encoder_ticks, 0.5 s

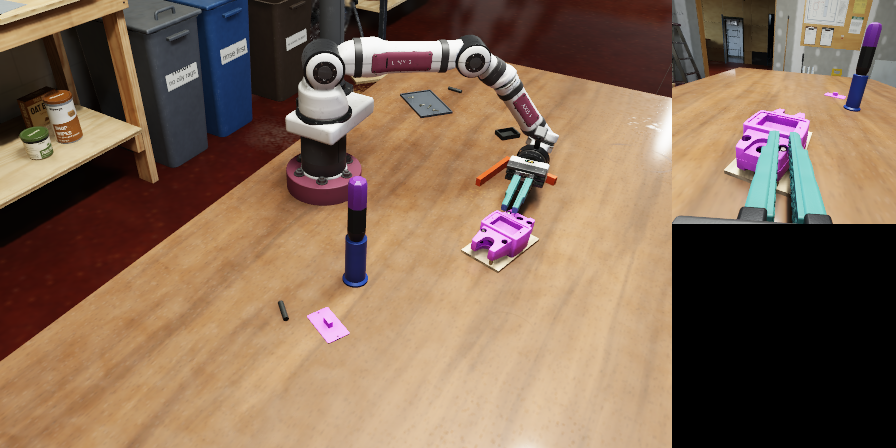R joints -37 83 59 -104 130 -78, 410 61 818, 6 -99 -13, -100 -6 -1, 10. Camera 630 -968 1528, -42 68 -61, 85 53 0
1623,2998,2720,860,3523,1164,10

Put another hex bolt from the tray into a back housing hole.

1611,2937,2756,843,3555,1125,22
